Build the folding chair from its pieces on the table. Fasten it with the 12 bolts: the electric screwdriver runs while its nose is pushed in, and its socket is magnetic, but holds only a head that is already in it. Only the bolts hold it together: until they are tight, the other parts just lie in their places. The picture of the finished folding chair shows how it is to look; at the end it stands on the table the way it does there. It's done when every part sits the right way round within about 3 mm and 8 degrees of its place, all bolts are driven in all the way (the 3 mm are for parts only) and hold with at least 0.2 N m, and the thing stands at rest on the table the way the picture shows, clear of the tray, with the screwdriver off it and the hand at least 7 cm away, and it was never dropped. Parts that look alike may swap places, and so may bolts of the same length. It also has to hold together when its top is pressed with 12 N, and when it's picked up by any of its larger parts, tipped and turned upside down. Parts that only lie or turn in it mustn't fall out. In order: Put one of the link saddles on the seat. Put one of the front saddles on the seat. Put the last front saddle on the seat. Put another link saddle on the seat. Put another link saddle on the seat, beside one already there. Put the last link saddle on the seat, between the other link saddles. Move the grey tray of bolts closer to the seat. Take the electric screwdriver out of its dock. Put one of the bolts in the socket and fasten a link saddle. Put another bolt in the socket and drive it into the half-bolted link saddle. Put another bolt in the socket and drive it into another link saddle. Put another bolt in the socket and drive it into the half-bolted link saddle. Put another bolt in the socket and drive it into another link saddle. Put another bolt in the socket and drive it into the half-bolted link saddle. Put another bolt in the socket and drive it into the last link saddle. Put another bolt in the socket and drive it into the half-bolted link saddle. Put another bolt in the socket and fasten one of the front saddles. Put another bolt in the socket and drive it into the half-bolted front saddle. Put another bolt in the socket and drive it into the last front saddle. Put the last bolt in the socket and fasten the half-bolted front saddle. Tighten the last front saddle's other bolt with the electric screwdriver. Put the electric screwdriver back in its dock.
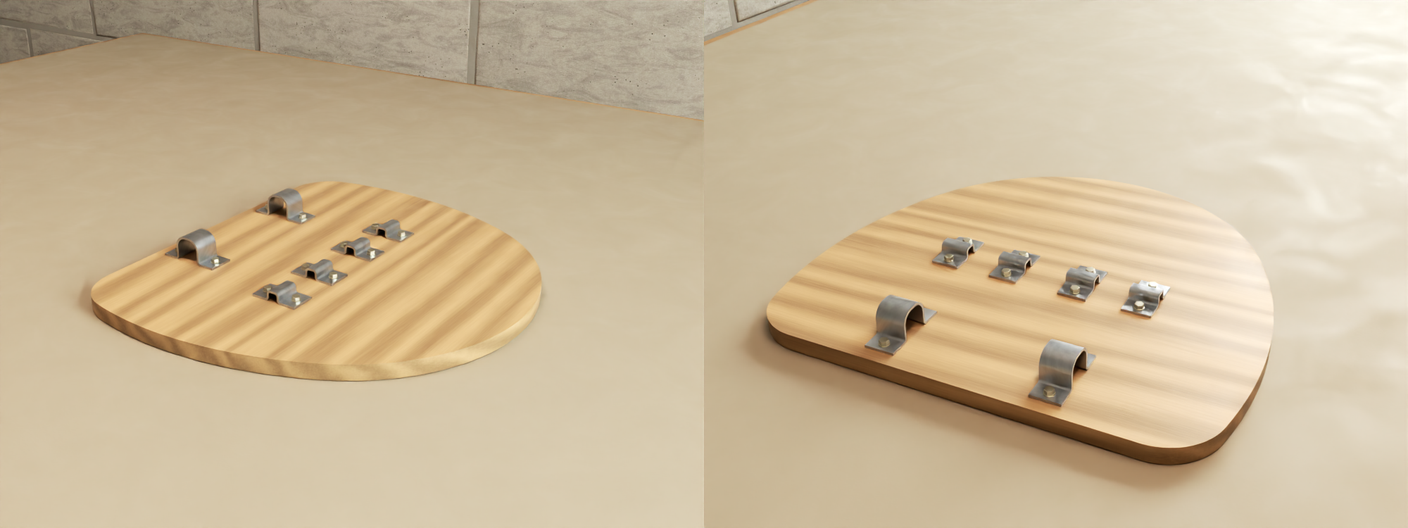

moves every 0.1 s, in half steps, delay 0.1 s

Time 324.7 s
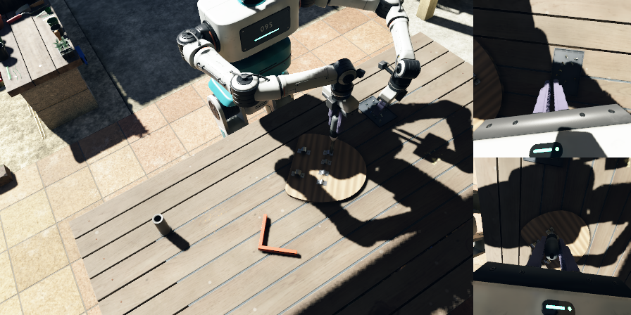C555 R559780470500600501551501414032e485711458 L609809510487598514574501567010e618730574

R505502503 L536530510477534484500
R503500506 L511536502491512494500
R501498504 L498526500e500500500
R498496502 L500510500500500500500
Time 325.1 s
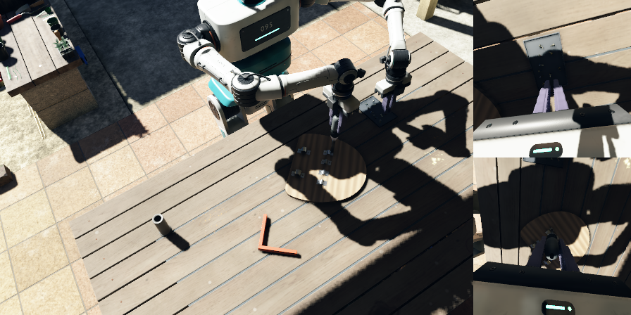C555 R559780471500600501551501414032e485711459 L618815512502600497590500545010e618729587

R496496501
hold
R497498496
R499498496
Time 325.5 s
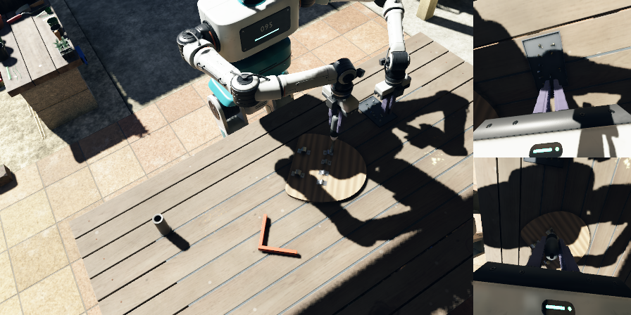C555 R559780471500600501551500414032e485711458 L618816512502600497590500544010e618729587

R501498496
R504498499
R504498501
hold
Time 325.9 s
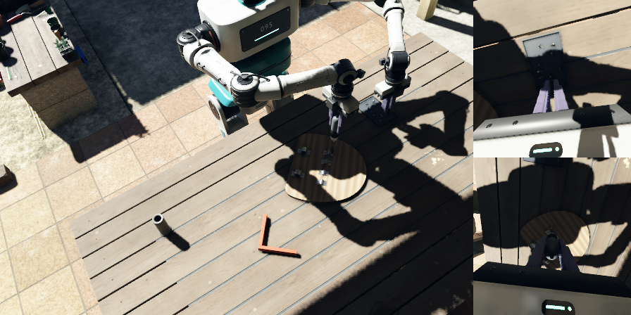C555 R559780470500600501551501414032e485711458 L618816512502600497590500544010e618729587

hold
R500498502
hold
R498498500
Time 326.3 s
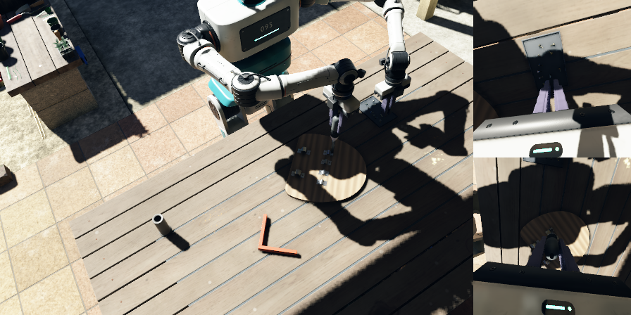C555 R559780471500600501551501414032e485711459 L618816512502600497590500545010e618729587

hold
R498498500
hold
R502498500
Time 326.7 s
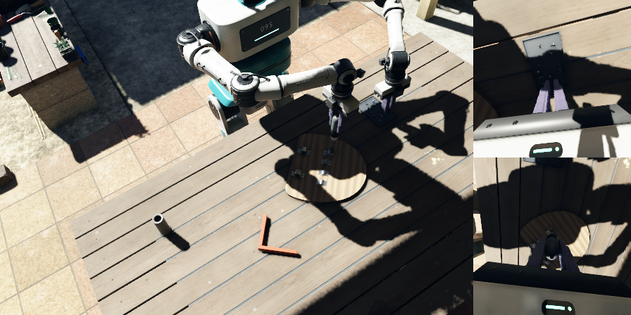C555 R559780471500600501551500414032e485711458 L618816512502600497590500544010e618729587

hold
R502500498
hold
R500500498
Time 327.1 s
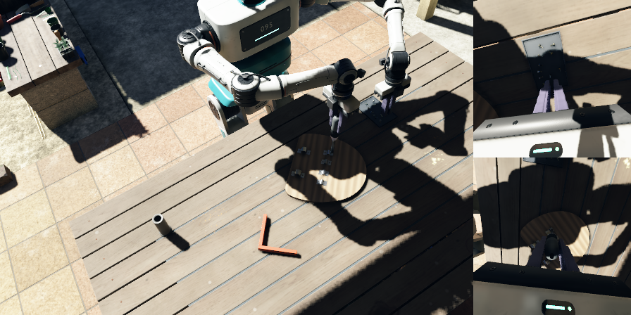C555 R559780470500600501551501414032e485711459 L618816512502600497590500545010e618729587

hold
hold
hold
hold
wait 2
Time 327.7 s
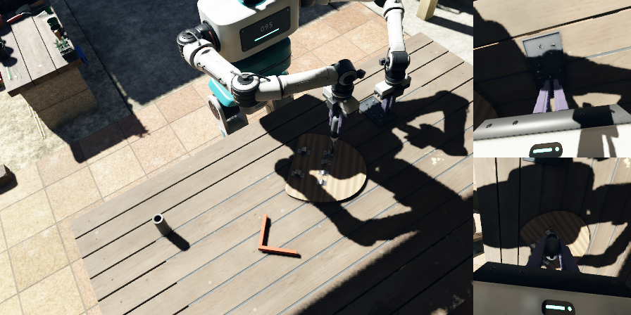C555 R559780470500600501551501414032e485711458 L618816512502600497590500545010e618729587

hold
hold
hold
hold
hold
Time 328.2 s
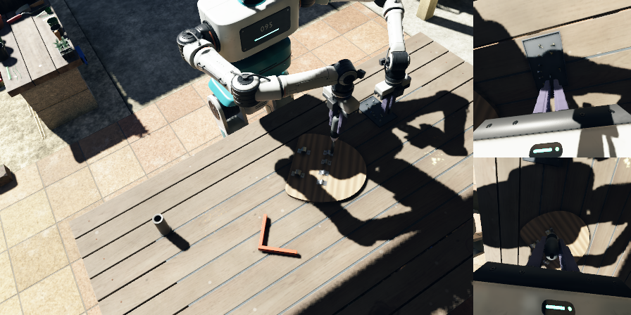C555 R559780470500600501551501414032e485711458 L618816512502600497590500545010e618729587

hold
hold
hold
hold
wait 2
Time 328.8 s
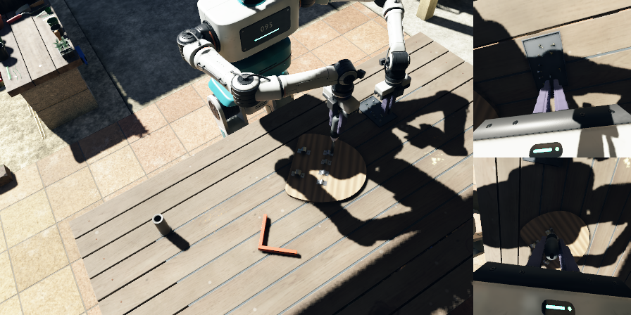C555 R559780470500600501551501414032e485711458 L618816512502600497590500545010e618729587

hold
hold
hold
hold
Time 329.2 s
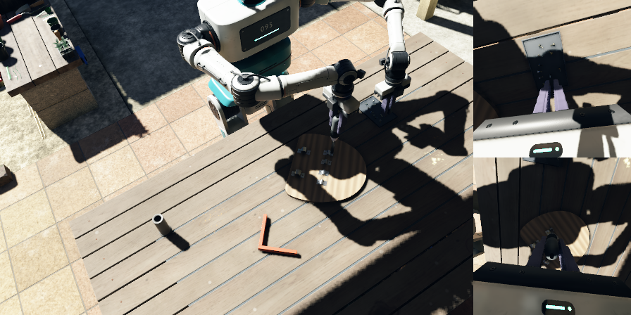C555 R559780470500600501551501414032e485711458 L618816512502600497590500545010e618729587

hold
hold
hold
hold
hold
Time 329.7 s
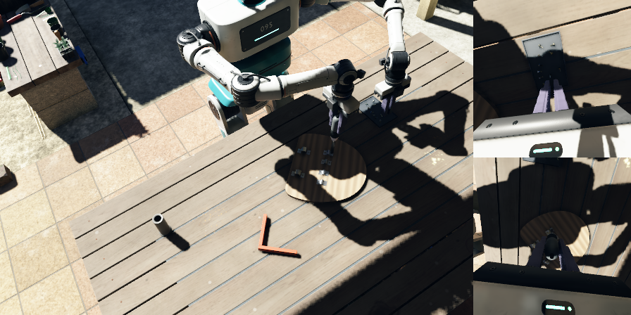C555 R559780470500600501551501414032e485711458 L618816512502600497590500545010e618729587

hold
hold
R498500500 L496508501500506500500
R496500501 L492522501500516500500
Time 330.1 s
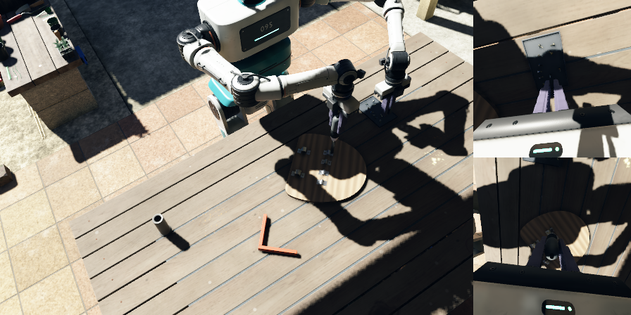C555 R559780470500600501551501414032e485711458 L618816512502600497590500544010e618729587

R496502501 L490526502500518500500
R498502500 L494522501500512500500
R500502500 L498518500500506500500
R500502498 L498514500
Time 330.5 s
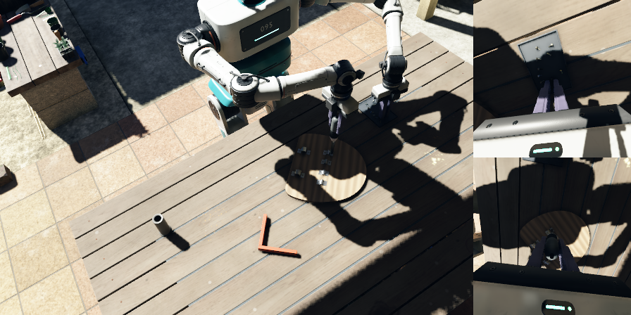C555 R559781470500600501551500414032e484712458 L616821512501600497594500534010e618730586

R502502498 L498508500
R506502497 L500504500500500500503
R506502499 L500504500500500500503
R504502501 L500504500500500500497
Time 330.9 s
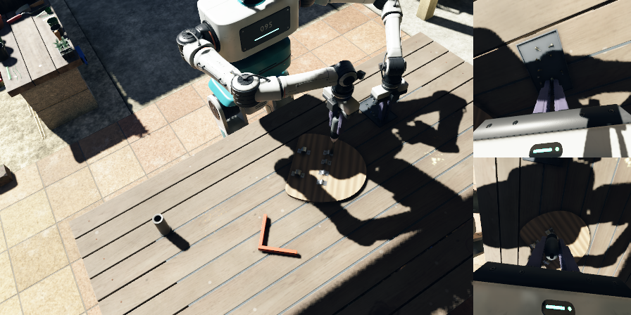C555 R559781470499600501551501414032e485712458 L616822512502600497594500534010e618731586

R503502504
R501502504 L502504500500500500494
R500500502
R498500500
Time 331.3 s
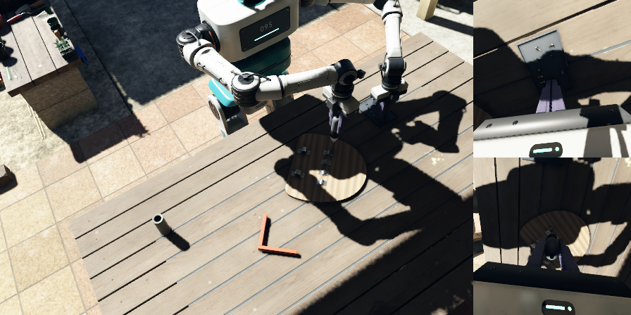C555 R559781470500600500551500414032e486712459 L616822512501600497594500534002e618731586

R498500498
R500500498
R502500498
R504500497
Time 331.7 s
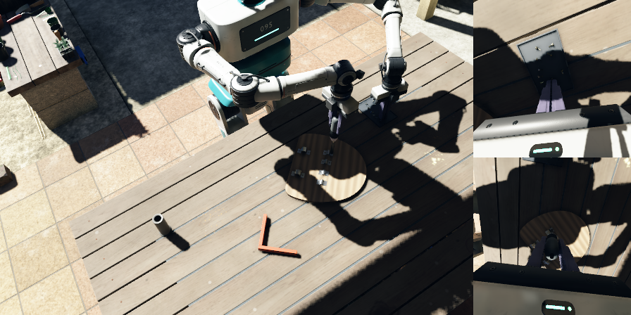C555 R559781470500600501551500414032e485712458 L616822512501600497594500534002e618731586

hold
R502502500
hold
hold
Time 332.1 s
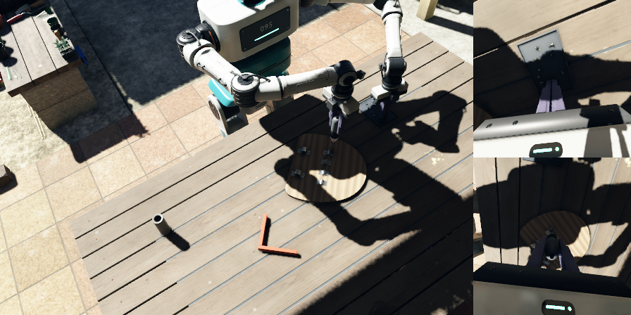C555 R559781470500600501551501414032e485712458 L616822512501600497594500534002e618731586

hold
R502502500
hold
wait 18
R502504500 L500488502
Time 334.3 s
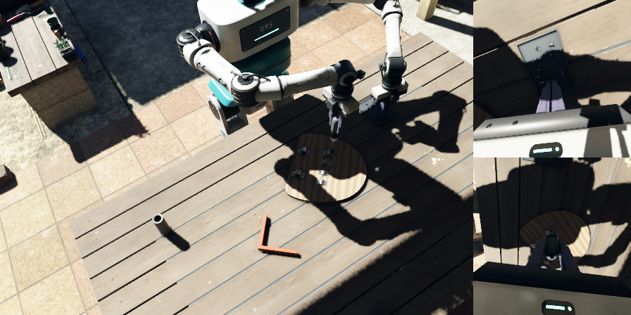C555 R559781470500600501551501414032e485712458 L616822512501600497594500534002e618731586

R500506500 L498466502500498500500
R500508498 L484450493509484505500
R500510498 L465448484522464510500
L447464473532446519500
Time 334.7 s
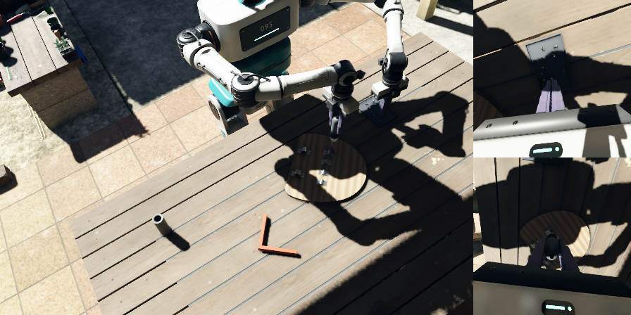C555 R559781470500600500551501414032e485712458 L613814512499600501591500542002e618729585

R500510498 L432484469535432526500
R500508498 L423496469534428533500
L421498467529428538500
L418496464524428543500
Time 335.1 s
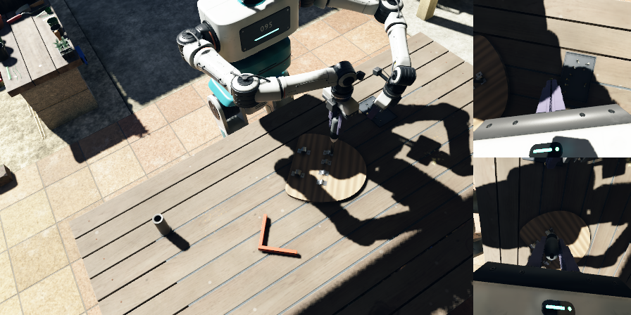C555 R559782470500600501551501414032e485712458 L598811505473594520559500581002e616732567

R500508500 L419492457518428544500
L420492451510426547500
R500510500 L422492449504426548500e499532539
L426492446498426547500
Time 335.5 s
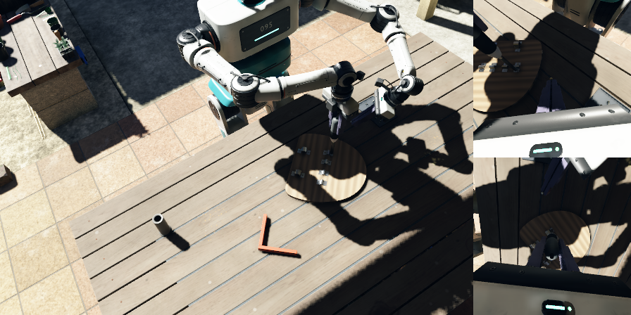C555 R559782470500600501551501414032e485712458 L580809496435576505508500600002e613740564

L425490442490426546500
L429502443487434541500
R502508500 L431518445485448533500
L443532455489466520500
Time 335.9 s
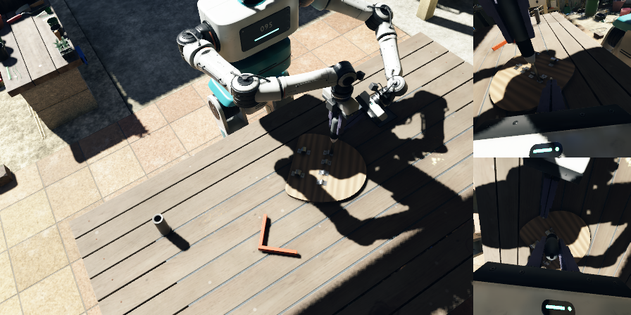C555 R559782470500600501551501414032e485712458 L564809484422551464458499591002e612748577

R502510500 L463538472
R500510500 L480532487
L489524498
L498518500
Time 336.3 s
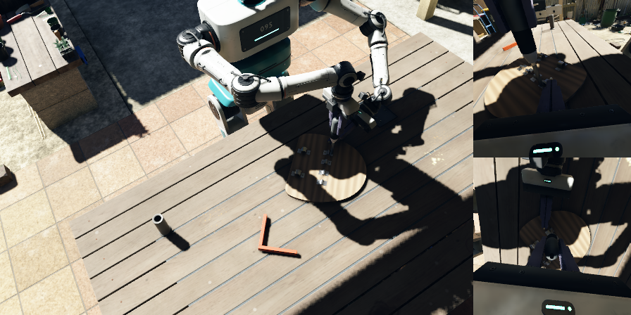C555 R559782470500600500551501414032e485712459 L556815478423545455449500586002e608756578

L500516500
L500512500
hold
hold
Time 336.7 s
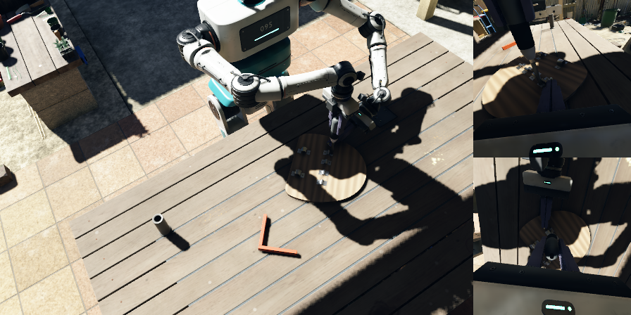C555 R559782470500600500551500414032e485712458 L556817478423545454449500586002e607757578

hold
hold
hold
hold
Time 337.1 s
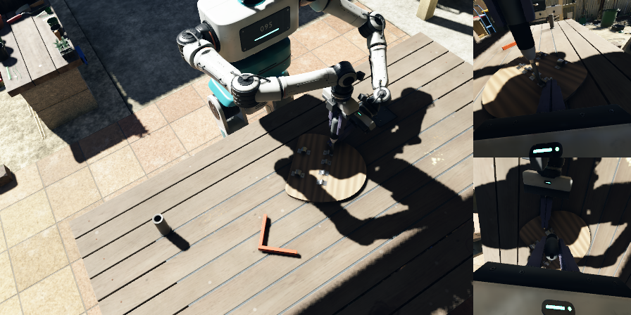C555 R559782470500600500551500414032e485713458 L556817478423545454449500586002e607757578

hold
hold
hold
hold
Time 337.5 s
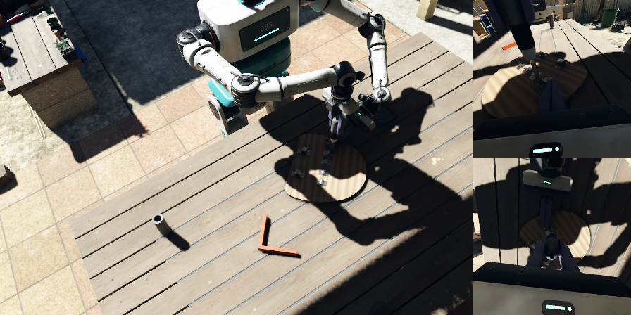C555 R559782470500600501551501414032e485713458 L556817478423545454449500586002e607757578

hold
hold
hold
hold
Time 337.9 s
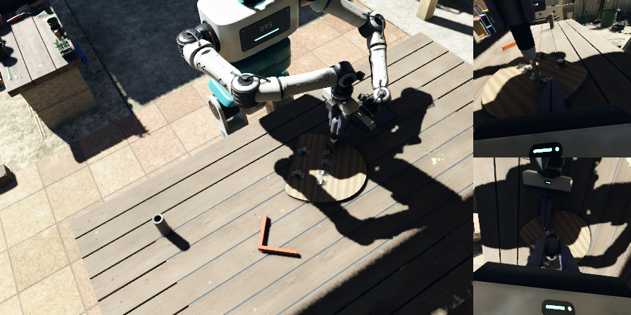C555 R559782470500600500551500414032e485713458 L556817478423545454449500586002e607757578

hold
hold
hold
R500504500
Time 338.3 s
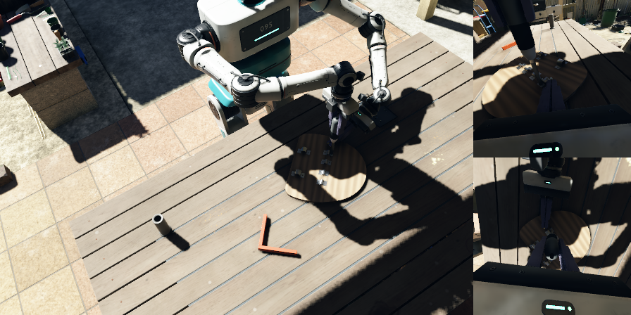C555 R559782470500600500551500414032e485713458 L556817478423545454449500586002e607757578

R500498500
R502498500
R502500500
hold
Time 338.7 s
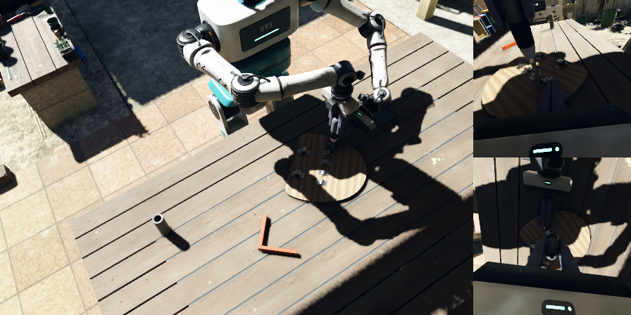C555 R559782470500600500551500414032e485712458 L556817478423545454449500586002e607757578

hold
hold
R500498500
R490484504
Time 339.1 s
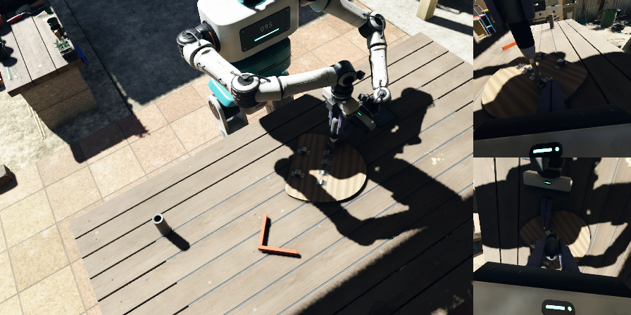C555 R559782470500600500551500414032e485712458 L556817478423545455449500586002e607757578

R479470506
R471482509
R475508508
R487518504
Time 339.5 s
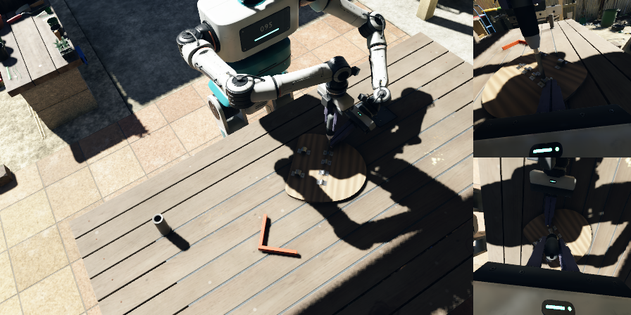C555 R555779472500600500551500414032e482710456 L556817478423545454449500586002e607757578

R496512501
R500510498
R500510498
R498510498
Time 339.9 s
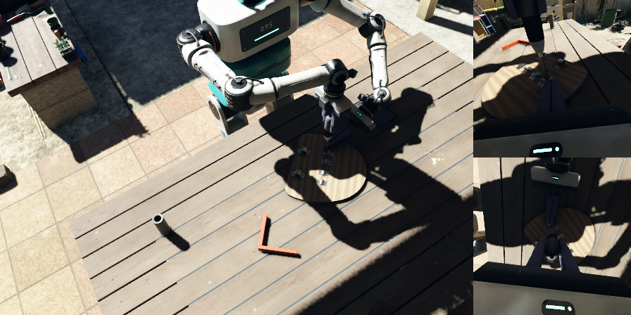C555 R553781472500600501551501414032e480712455 L556817478423545454449500586002e607757578

R498512498
hold
R500510498
R500510498
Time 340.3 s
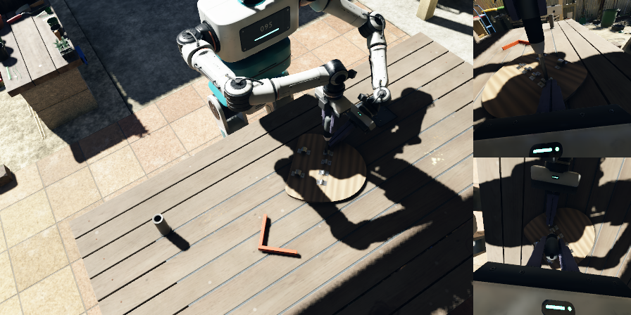C555 R553782472500600500551500414032e480712455 L556817478423545454449500586002e607757578

R500512500
hold
hold
hold
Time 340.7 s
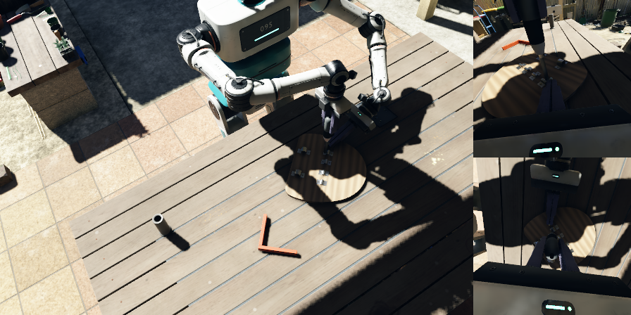C555 R553782472499600500551501414032e481712455 L556817478423545454449500586002e607757578

hold
hold
hold
hold
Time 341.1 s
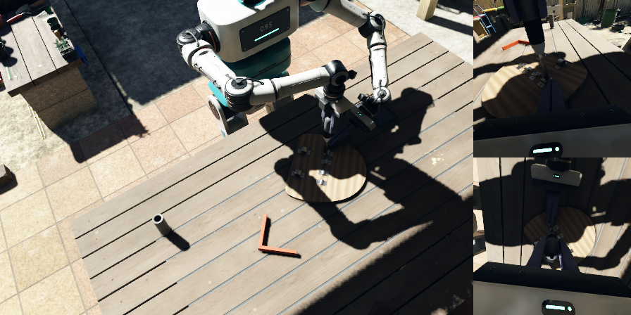C555 R553782472500600500551500414032e480712455 L556817478423545454449500586002e607757578

hold
R502502500
R502498498
hold
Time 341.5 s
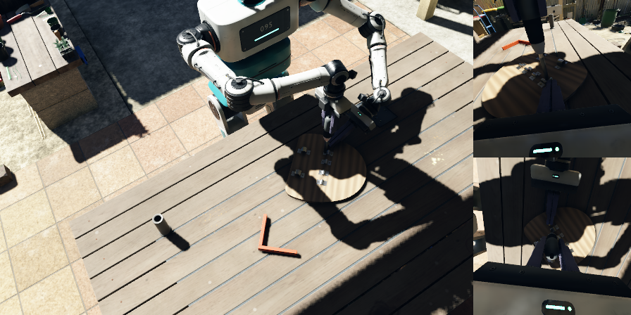C555 R553782472500600500551501414032e480712455 L556817478423545454449500586002e607757578

hold
R502502500
hold
hold
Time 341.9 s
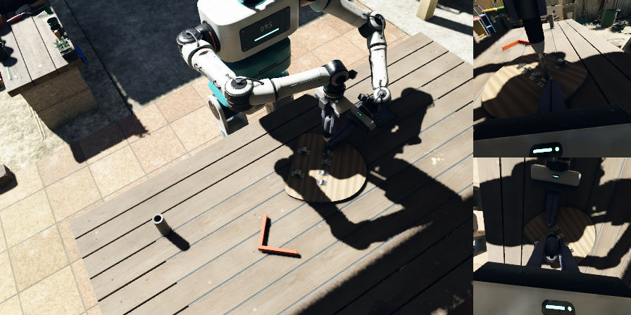C555 R553782472500600501551501414032e480712455 L556817478423545454449500586002e607757578

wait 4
R502494500
R500474500
R500444500500506498500
R498420500500520500500
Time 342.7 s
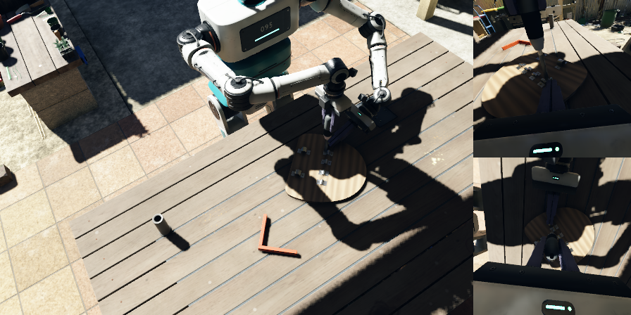C555 R553778472500600500550500414032e480711455 L556817478423544455449500586002e607757578

R500422500500542500500 L502504502498500502500
R505454505500572500500 L502492502492500512500
R510484510500594500500 L502476502487500520500
R512496512500602502500 L504468501486500523500
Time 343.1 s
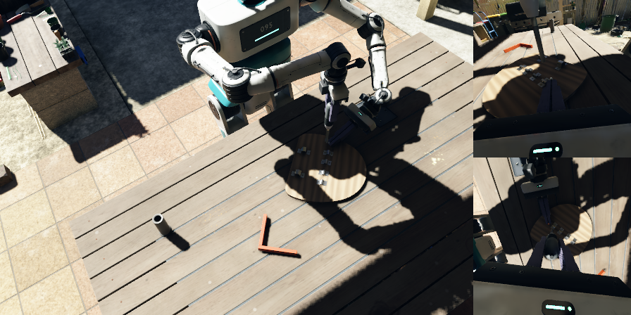C555 R554766473500600500511500401032e480703456 L556816479420538453449500586002e606758579

R512496510500604500500 L504474501487500520500
R508500509500604500500 L500486502492500512500
R508500509500602500500e508484509
R508498511498600500500
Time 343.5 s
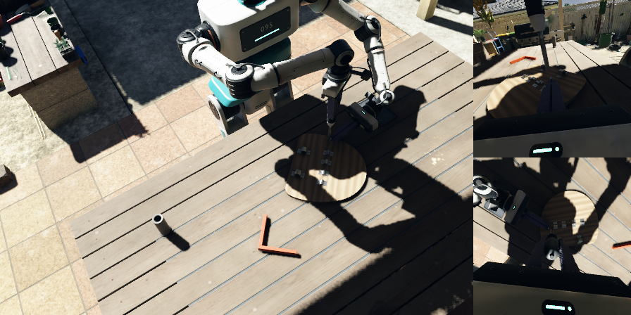C555 R556766475500600501438500421032e483702458 L557811479417525451449500586002e604762579

R508498511498590500500
R505506507500566500500
R505508503500540500500
R500504502500518500500
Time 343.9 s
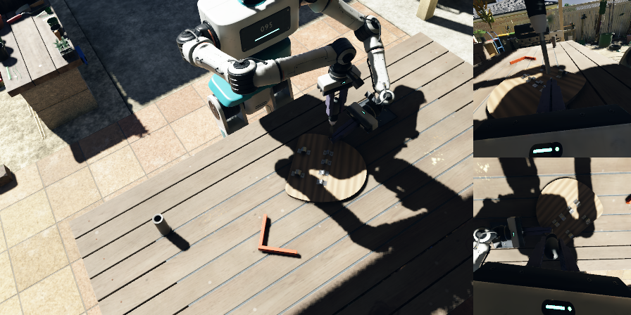C555 R557766477500600500405500469032e484699460 L557811479417525451449500586002e604762580

R500500502
hold
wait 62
R500500500
R501508504
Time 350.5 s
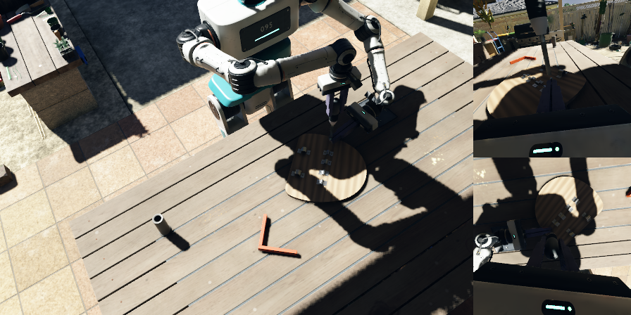C555 R557767477500600500404500473032e485699460 L557811479417525451449500586002e604762580

R501514506
R501514504
R502508500500492500500
R502504500500456500500
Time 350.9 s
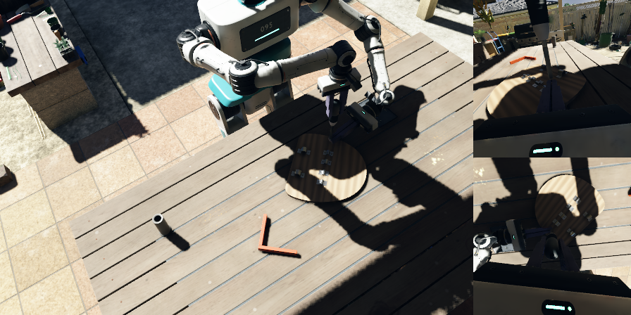C555 R558769478500600500404500473032e485701460 L557811479417525451449500586002e604762580

R502498502500420500500
R503498504500406498500
R503498504500404498500
R503498504500404500500
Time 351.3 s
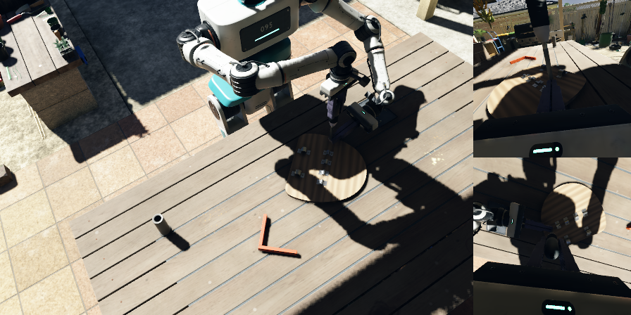C555 R558770478500600500428500430032e486702460 L557811479417525451449500586002e604762580

R500498502500404500500
R498498502502404500500
R498498502500404500500
R499500504500402500500
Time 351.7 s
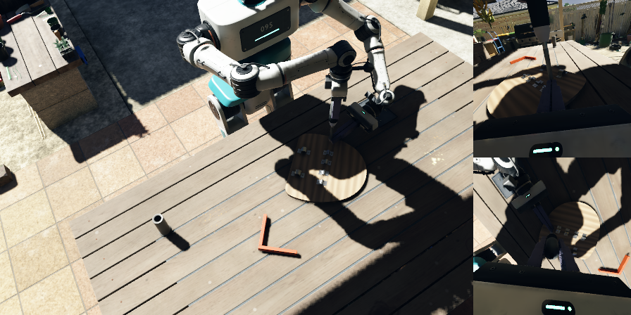C555 R558770479500600500493500400032e486704460 L557811479417525451449500586002e604762580

R501500504500412500500
R500500502500448500500
hold
hold
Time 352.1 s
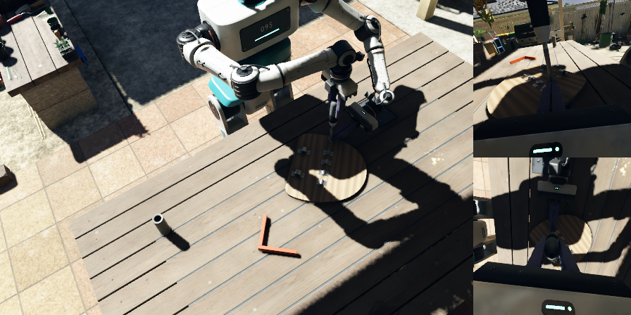C555 R558770479500600500550500413032e486705460 L557811479417525450449500586001e604762580

hold
hold
hold
hold
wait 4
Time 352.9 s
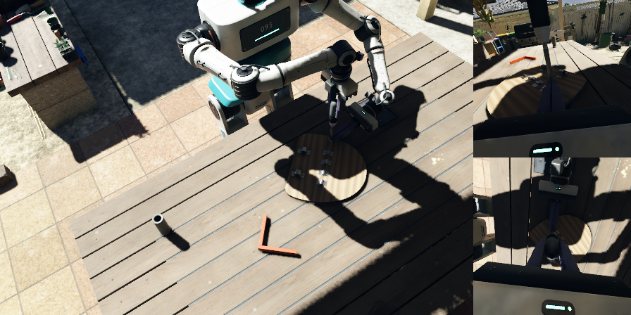C555 R558770479500600500550500414032e486705460 L557811479417525451449500586001e604762579

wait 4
L500500500500500500514
L500500500500500500508
hold
hold
